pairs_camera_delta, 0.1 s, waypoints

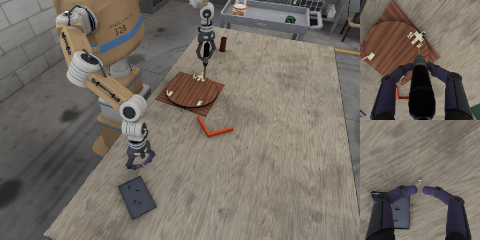R -154 187 943, 0 70 72, 84 -38 37, 9, tips 0 -13 130, 0 12 130. L 139 -338 1235, 5 72 69, 92 -31 25, 24, tips 0 20 146, 0 -20 146. Base. Camera 824, 1 -70 -71

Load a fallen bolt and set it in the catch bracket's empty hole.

R: position x=+1 y=+0 z=+1 thumb thumb_x=+0 thumb_y=+1 thumb_z=+0 index index_x=+0 index_y=+0 index_z=+0 | L: position x=-5 y=+6 z=+14 grip=-15 thumb thumb_x=+0 thumb_y=-25 thumb_z=-11 index index_x=+0 index_y=+35 index_z=-18 | base forward=+0 left=-1 turn_left=+0.0
